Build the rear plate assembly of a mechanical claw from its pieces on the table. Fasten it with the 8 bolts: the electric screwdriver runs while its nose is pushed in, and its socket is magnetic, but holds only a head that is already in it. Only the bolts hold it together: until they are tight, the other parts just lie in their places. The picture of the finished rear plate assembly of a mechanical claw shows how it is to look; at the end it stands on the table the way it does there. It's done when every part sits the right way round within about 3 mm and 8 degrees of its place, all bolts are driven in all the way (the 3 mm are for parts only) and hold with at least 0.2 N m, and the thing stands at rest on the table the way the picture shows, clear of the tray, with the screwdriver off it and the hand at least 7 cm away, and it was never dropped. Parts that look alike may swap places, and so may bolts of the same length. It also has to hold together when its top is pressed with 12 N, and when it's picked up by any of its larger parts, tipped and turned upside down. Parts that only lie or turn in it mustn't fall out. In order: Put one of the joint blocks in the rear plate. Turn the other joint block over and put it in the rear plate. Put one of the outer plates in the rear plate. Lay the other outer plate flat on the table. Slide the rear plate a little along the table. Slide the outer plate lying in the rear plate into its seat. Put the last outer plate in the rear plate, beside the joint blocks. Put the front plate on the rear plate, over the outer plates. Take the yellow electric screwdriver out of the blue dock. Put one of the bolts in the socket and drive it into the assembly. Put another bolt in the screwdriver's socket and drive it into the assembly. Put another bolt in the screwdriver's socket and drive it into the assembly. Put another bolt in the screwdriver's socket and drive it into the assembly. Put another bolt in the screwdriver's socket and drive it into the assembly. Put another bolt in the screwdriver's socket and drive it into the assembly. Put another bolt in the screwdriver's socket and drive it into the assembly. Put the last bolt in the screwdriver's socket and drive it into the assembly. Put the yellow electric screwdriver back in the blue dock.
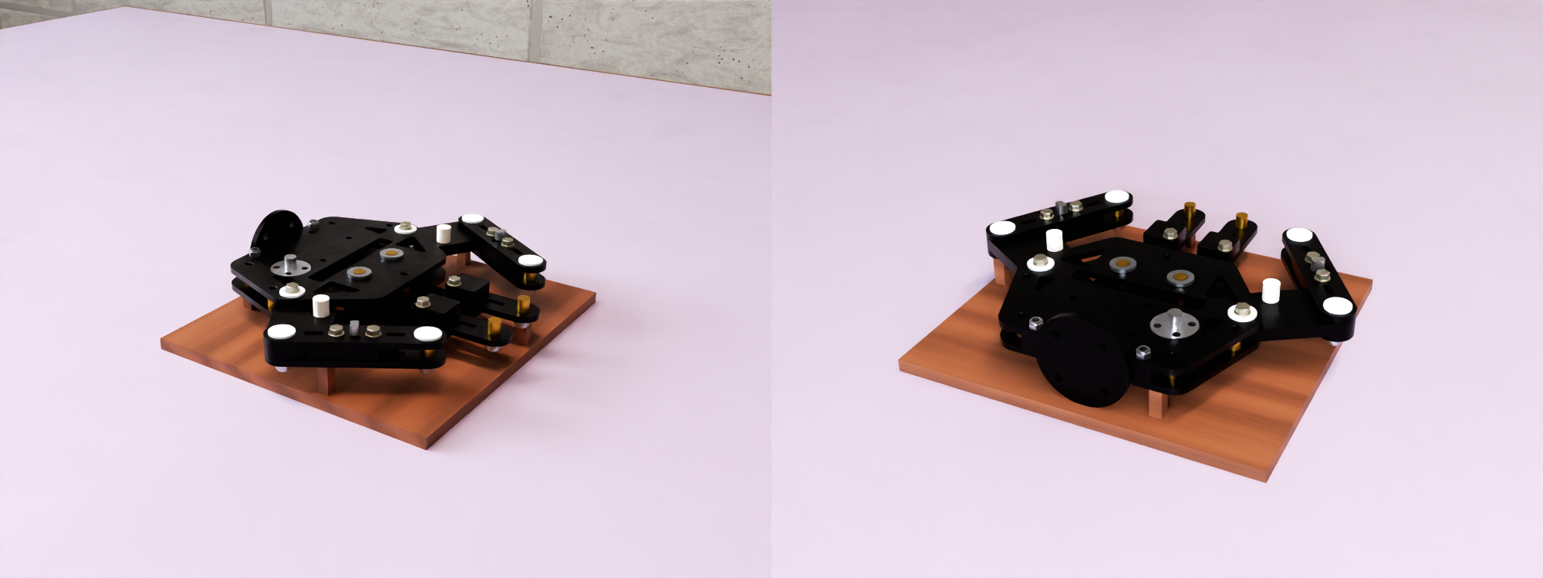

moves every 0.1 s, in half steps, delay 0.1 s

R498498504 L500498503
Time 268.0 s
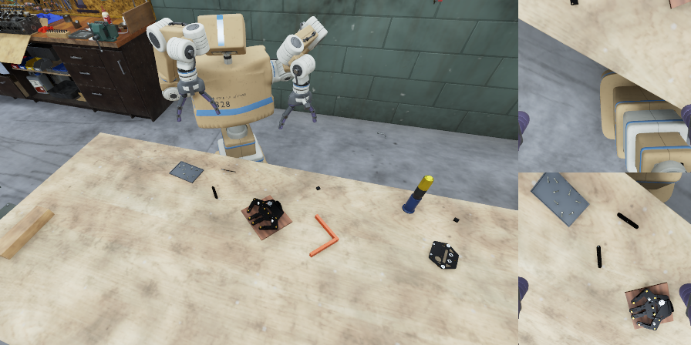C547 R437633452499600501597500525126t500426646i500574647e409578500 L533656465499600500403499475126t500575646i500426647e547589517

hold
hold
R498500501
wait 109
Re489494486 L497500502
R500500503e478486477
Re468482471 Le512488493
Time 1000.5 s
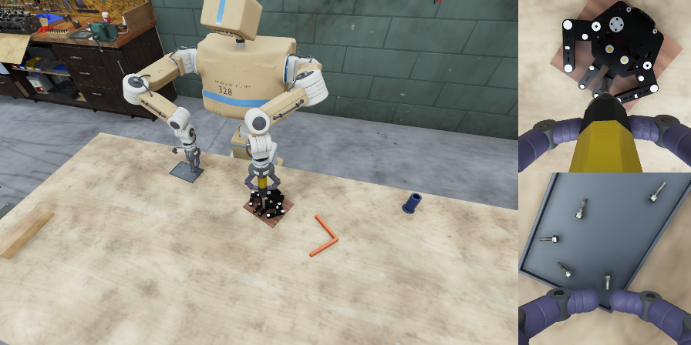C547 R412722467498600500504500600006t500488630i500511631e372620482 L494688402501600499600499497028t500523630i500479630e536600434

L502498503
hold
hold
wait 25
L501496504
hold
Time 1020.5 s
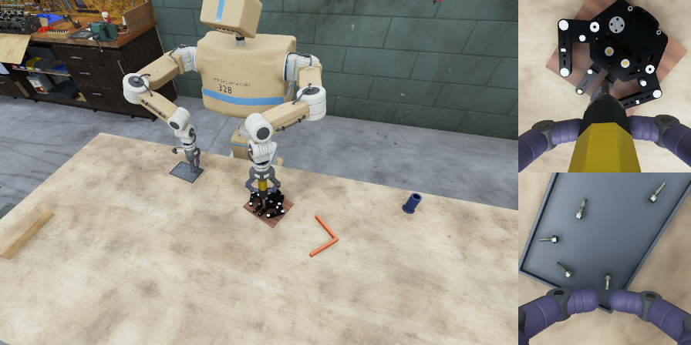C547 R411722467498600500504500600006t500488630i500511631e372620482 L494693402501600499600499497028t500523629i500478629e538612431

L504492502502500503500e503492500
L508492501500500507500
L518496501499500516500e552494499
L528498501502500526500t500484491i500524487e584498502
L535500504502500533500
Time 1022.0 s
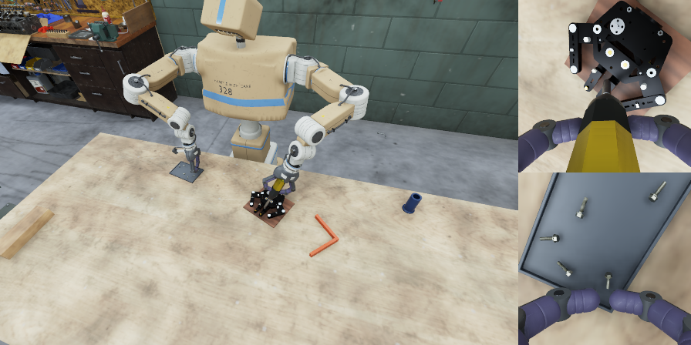C547 R412722467498600500504500600006t500488630i500511631e372620482 L506691402462592500592538497028t500523630i500479630e573616437

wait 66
Lt500484491
hold
hold
Li500524485
hold
hold
hold
hold
hold
hold
hold
hold
hold
hold
hold
hold
hold
hold
hold
hold
hold
hold
hold
hold
hold
hold
hold
hold
hold
hold
hold
hold
hold
hold
hold
hold
hold
hold
hold
hold
hold
hold
hold
hold
hold
hold
hold
hold
hold
Rt500503500i500498500
R501504504t500506500i500495500
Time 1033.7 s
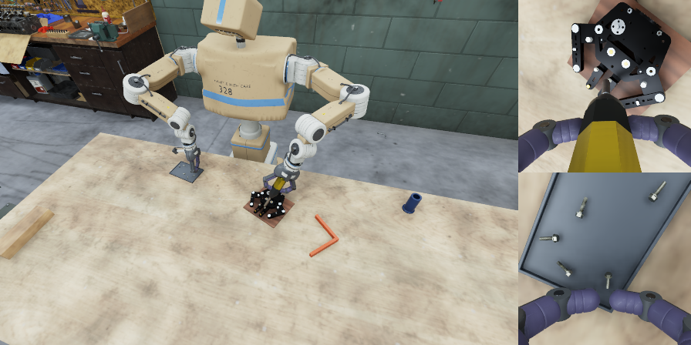C547 R412722467498600500504500600006t500488630i500511631e372620482 L506690402462592500592538497028t500523630i500479630e574616437

R500512507
R498516507t500504500i500495500
R496512505t500500499i500498498
R498506504t500502498i500494497
R495502504t500504497i500492495
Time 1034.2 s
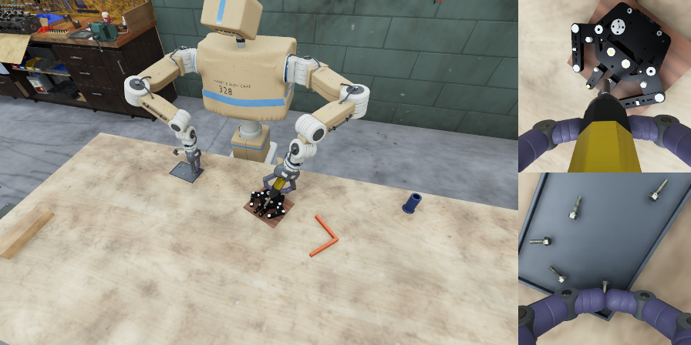C547 R412725467498600500504500600000t500493630i500507631e372623482 L506690402462592500592538497028t500523630i500479630e574616437

R491500502
R488498501
R487496502
R486496505
R488498504
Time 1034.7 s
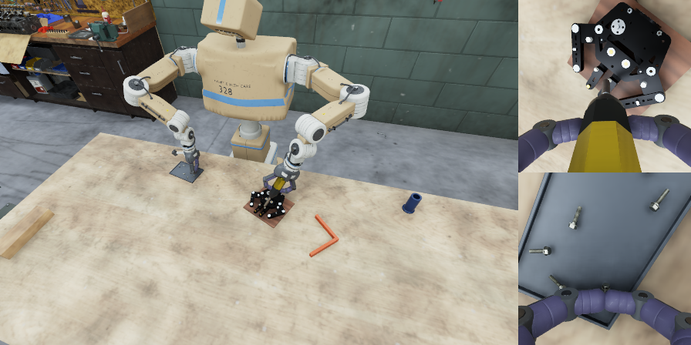C547 R409726468498600500504500600000t500494629i500506630e370622483 L506690402462592500592538497028t500523630i500479630e574616437

R490498503
R490498503
R488498504
R487496502
R487496502
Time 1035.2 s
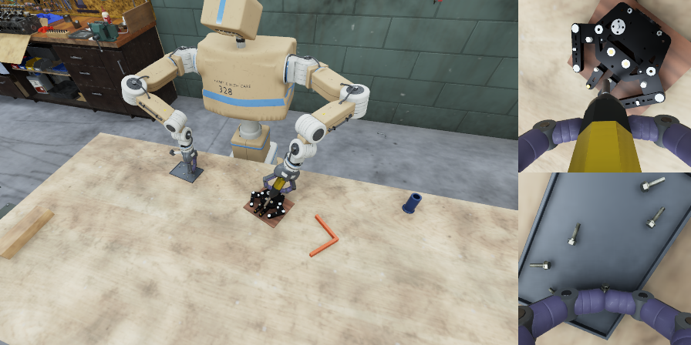C547 R406726468498600500504500600000t500494629i500506630e368622485 L506690402462592500592538497028t500523630i500479630e574616437

R488498501
R490498503
R490498503
R492498503
R495492504
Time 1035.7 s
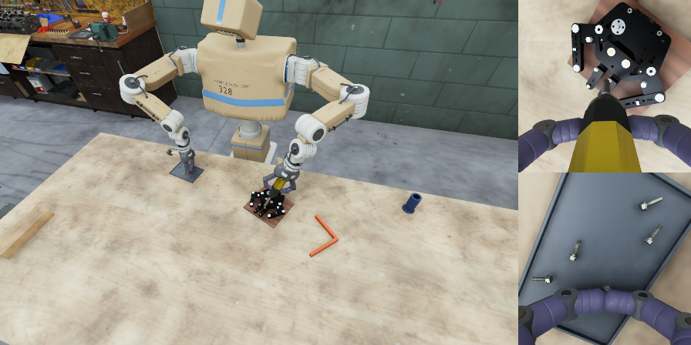C547 R403726468498600500504500600000t500494629i500506630e366622486 L506690402462592500592538497028t500523630i500479630e574616437

R498486504
R500482503t500503498i500496497
R500482503t500499500i500500499
R498486501t500495501i500505501
R498492501t500495501i500505501
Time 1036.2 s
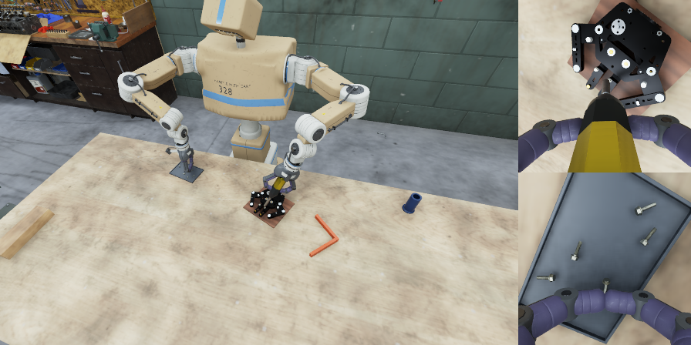C547 R403723468498600500504500600000t500493629i500506630e365620486 L506690402462592500592538497028t500523630i500479630e574616437

hold
hold
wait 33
R500500503500502500500
R502508503500504500500
R504518505500506500500
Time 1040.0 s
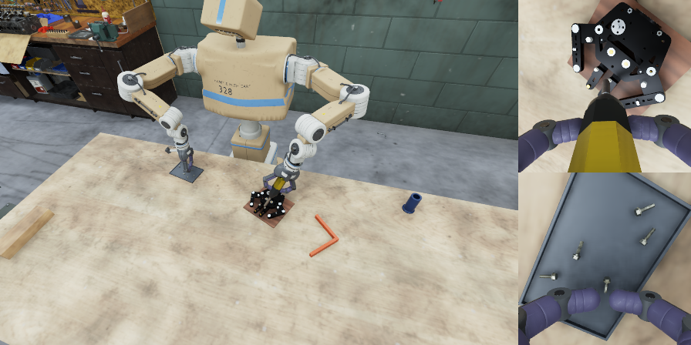C547 R403722468498600500505500600006t500488630i500511631e365620486 L506690402462592500592538497028t500523630i500479630e574616437

R502520503
R500516503500502500500
hold
hold
hold
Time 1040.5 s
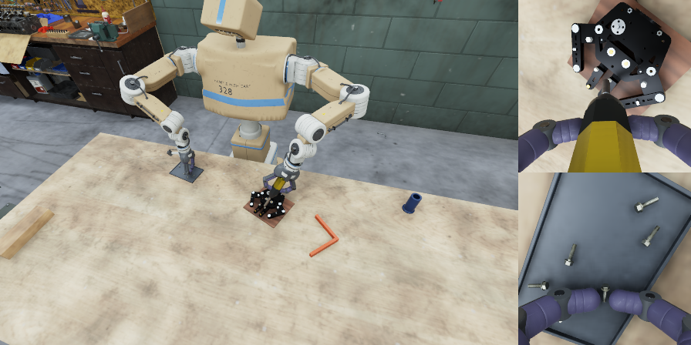C547 R404727468498600500508500600006t500488630i500511631e366623486 L506690402462592500592538497028t500523630i500479630e574616437

R500498503
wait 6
R500500503
hold
R500500503
hold
Rt500499500
Ri500501500
hold
Re496510505
hold
hold
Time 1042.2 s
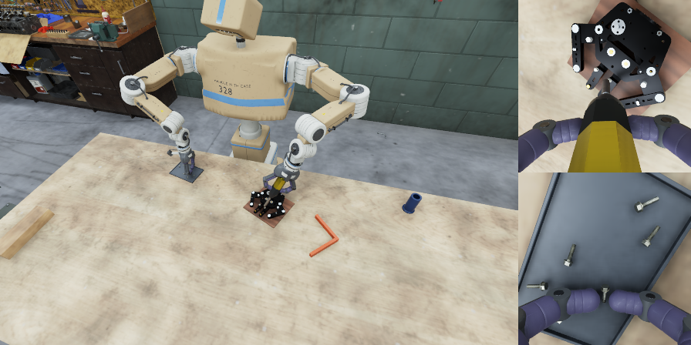C547 R404727468498600500508500600007t500488630i500512630e366624487 L506690402462592500592538497028t500523630i500479630e573615437

hold
hold
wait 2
R500500503t500502499i500497498
Rt500504498i500494497
Rt500504498i500494497
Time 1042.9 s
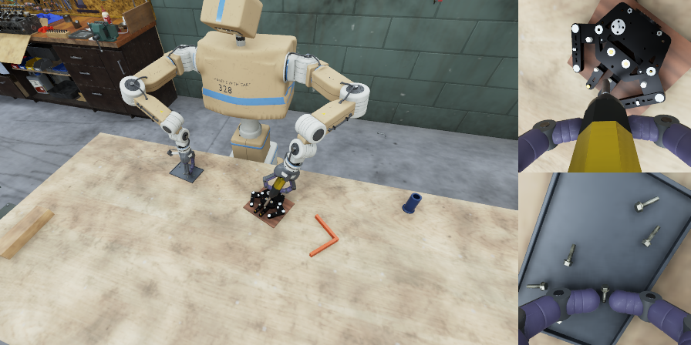C547 R404727468498600500508500600003t500490629i500509629e366625487 L506690402462592500592538497028t500523630i500479630e573615437

R498500501t500503499i500495498
hold
R498502501t500502500i500497500
hold
R498500501
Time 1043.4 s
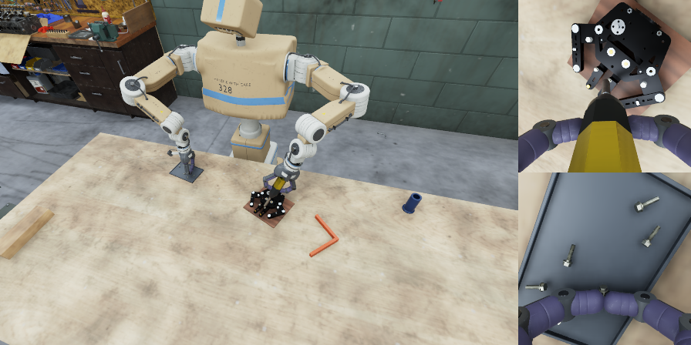C547 R404727468498600501508500600000t500492628i500507628e366625487 L506690402462592500592538497028t500523630i500479630e573615437

Rt500502499i500496499
Rt500503499
Ri500495498
hold
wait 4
Re483548520
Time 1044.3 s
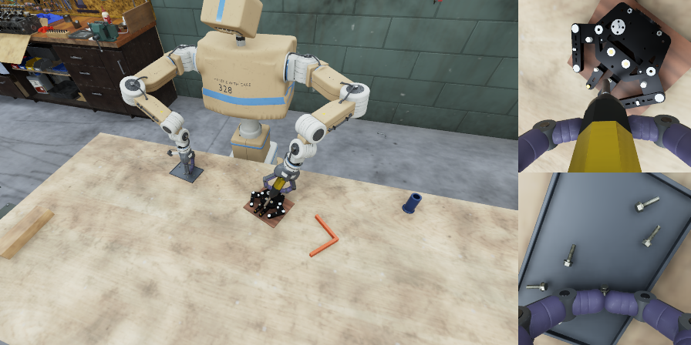C547 R404727468498600501508499600000t500492629i500507629e366625486 L506690402462592500592538497028t500523630i500479630e573615437

hold
hold
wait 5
Ri500495497
hold
hold
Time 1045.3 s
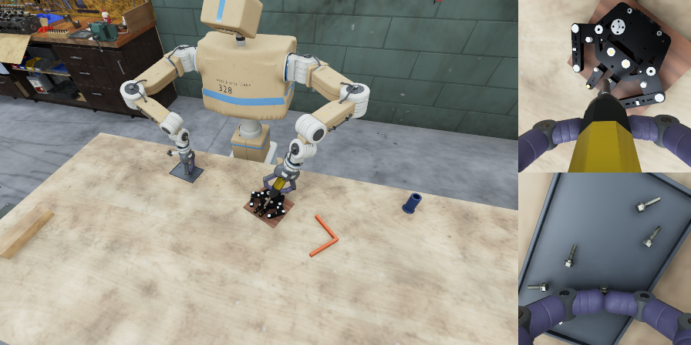C547 R404727468498600501508500600000t500492629i500507629e364630489 L506690402462592500592538497028t500523630i500479630e573615437

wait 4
Ri500494497
hold
hold
R500500503
R500496503
R500492503t500503499
R500488503
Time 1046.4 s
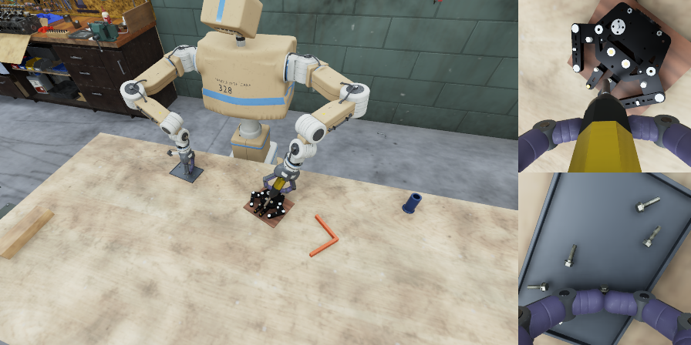C547 R404727468498600501508500600000t500492629i500506629e364630489 L506690402462592500592538497028t500523630i500479630e573615437

R500484503499508498500
R497482502500526500500t500504498i500496499
R496486501500548500500 L495486506
R501500502500492500500 L500494503
R501506504i500495498
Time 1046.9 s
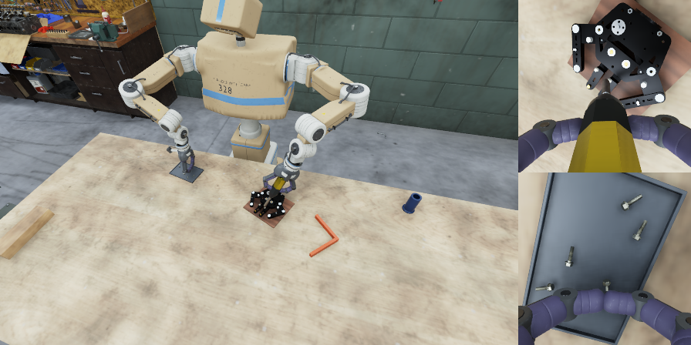C547 R403724468498600500526500597000t500493629i500506629e363629490 L506690402462592500592538497028t500523630i500479630e573615437

hold
hold
Rt500504498
hold
hold
L500496503
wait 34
R500496503499512498500
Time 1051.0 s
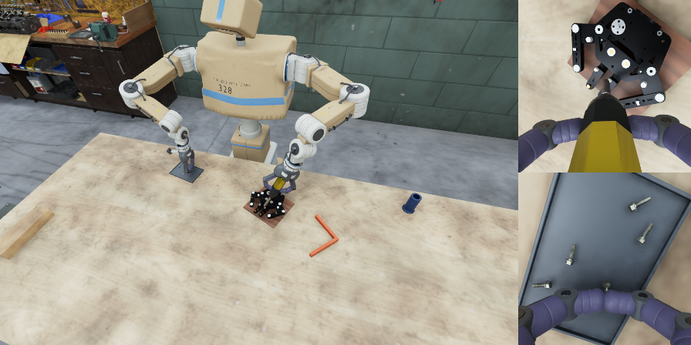C547 R403725468498600500513500599000t500493630i500505629e363629489 L506690402462592500592538497028t500523630i500479630e573615437

R497496502499524496500
R497496502499534496500
R497496502499536496500 L498494504
R497496502502538496500 L490496513500500503500
R494498502502538496500 L480500523500500507500
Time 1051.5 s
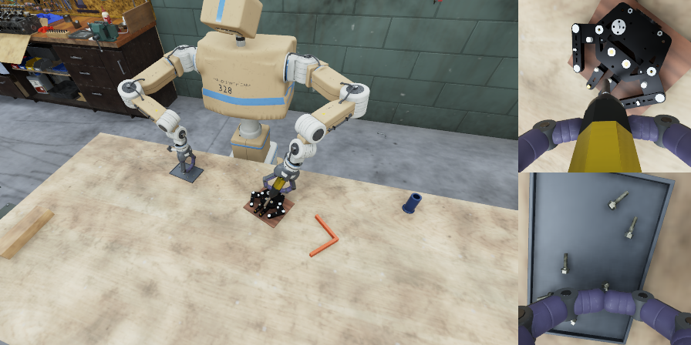C547 R403724468502600500537500593000t500493630i500505629e361630492 L505690402462592500592538497028t500523630i500479630e573615437

R495498504502540496500 L472502529500500510500
R497496502501538494500 L467500532501500512500
R496496501501538494500 L464500532500500513500
R496496501502538496500 L466502531500500513500
R496496501502538496500 L466504531501500512500
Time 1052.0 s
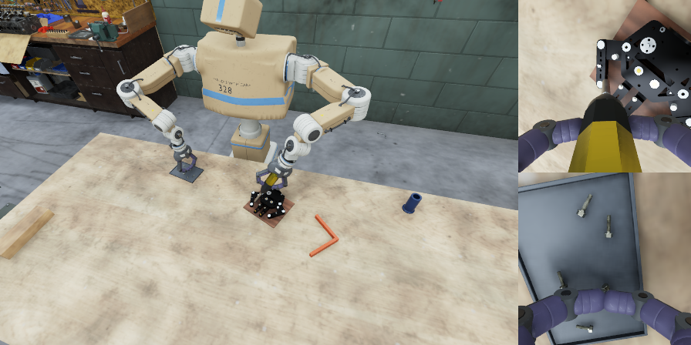C547 R402724468506600500567496574000t500493630i500505629e358632495 L497692409453588500588547497028t500523630i500479630e576619438

R497498502502538496500e495498506 L466504531501500512500
R497498502504538495500 L464502532500500513500
R496496501504538495500 L465504534500500513500
R494496502505538496500 L465504534500500513500
R497496502505538496500 L464502532501500512500
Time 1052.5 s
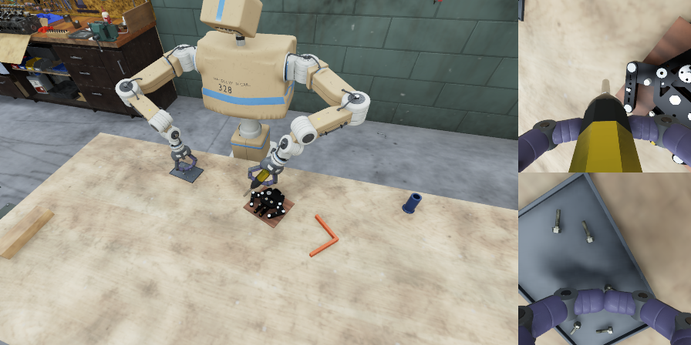C547 R402724468510599501590490543000t500493630i500505629e356632498 L486694418443582501582557498028t500523630i500479630e576625439

R497496502504538495500 L464504532501500512500
R496496501504538495500 L464506532501500512500
R496496501505538496500 L462506533500500513500
R496498501505538496500 L464506532500500513500
R498498501505538496500 L466506531500500513500e490518497
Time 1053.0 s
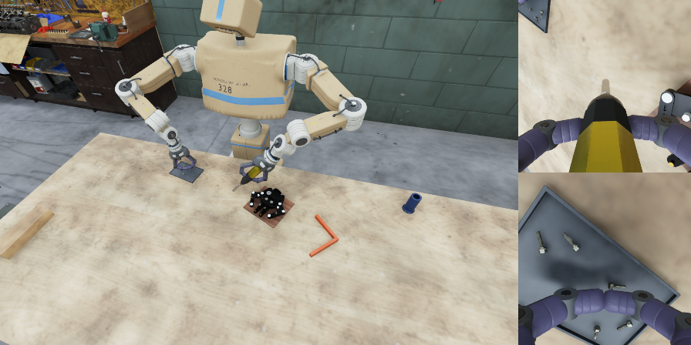C547 R401724468514599501598486513000t500493630i500505629e354634500 L477696425435576501576565498028t500523630i500479630e575630439

R497496502506536495500 L467506530500500510500
R497496502506536495500 L467506532500500510500
R496496501506538495500 L465504534500500513500
R496496501506538495500e495498506 L465506534500500513500
R496496501506538495500 L464506532500500513500i500524486
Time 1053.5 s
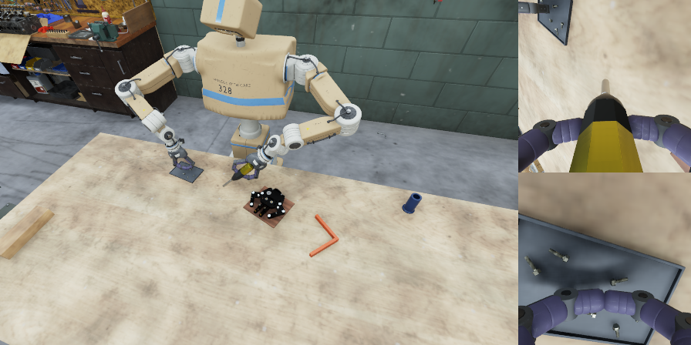C547 R400723467519598501595482474000t500493630i500505629e352635503 L467699433427568501568573498028t500523630i500479630e572638439

R498496501506538495500 L464506529501500512500
R497498502508536494500 L464506529501500512500
R497496502508536494500 L463506530500500513500
R497496502509538496500 L462508533500500513500
R497496502509536496500 L464506532501500512500
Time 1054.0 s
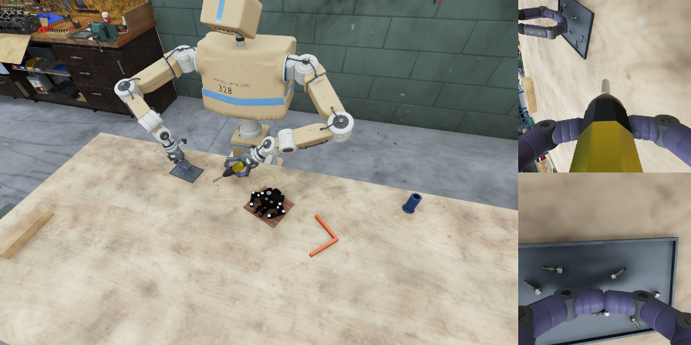C547 R399723467523597501582481445000t500493630i500505629e350636505 L457701440420560501560580498028t500523630i500479630e568645440

R497496500509538496500 L464508529500500510500
R498496501509538496500 L463508530498500511500
R498498501509536496500 L463510530500500513500
R497498502509536496500 L463508530500500513500
R498496501509538496500 L462508533501500512500e471530512
